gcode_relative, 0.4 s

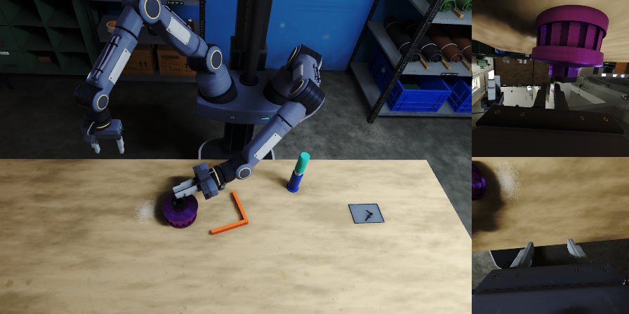R 435 -518 152, 0 0 -100, 0 -100 0, 68. L 581 -283 111, 34 -92 -17, 94 35 -1, 14. Base. Camera 1146 -197 987, -63 10 -77, 5 100 8

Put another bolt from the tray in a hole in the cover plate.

T2 G91 G1 X-9.1 Y37.0 Z36.5 A2.7 B-3.7 C-0.8 S31.5
